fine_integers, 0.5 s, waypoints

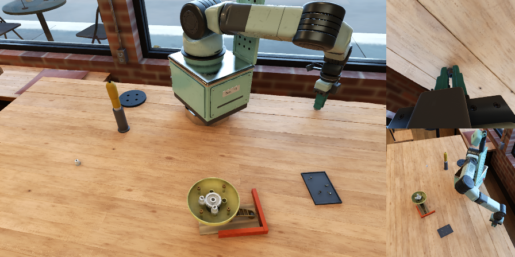R -371 261 30, 0 0 -100, 99 13 0, 11. Camera 496 680 667, -39 -63 -67, -83 55 -4
-37050,26122,3014,-20704,-23569,-43,1119

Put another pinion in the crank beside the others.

-20662,35464,8620,-21738,-22668,-88,889
